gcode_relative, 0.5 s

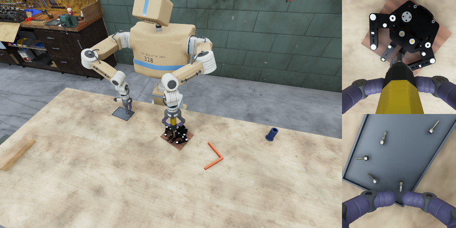R 323 -178 20, 0 0 -100, -97 -25 0, 7, tips 0 -12 130, 0 11 131. L 469 212 145, 1 0 -100, -26 97 0, 28, tips 0 23 130, 0 -21 130. Base. Camera 1049 408 916, -64 -23 -73, -29 96 -5

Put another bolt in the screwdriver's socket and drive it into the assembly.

T1 G91 G1 X0.0 Y0.0 Z0.0 A0.0 B0.0 C0.0 S6.8
T2 G91 G1 X-0.7 Y-0.3 Z-0.9 A0.0 B0.0 C0.0 S12.9
T2 M100 (thumb) 0.0 9.1 4.8
T2 M100 (index) 0.0 -13.0 8.7
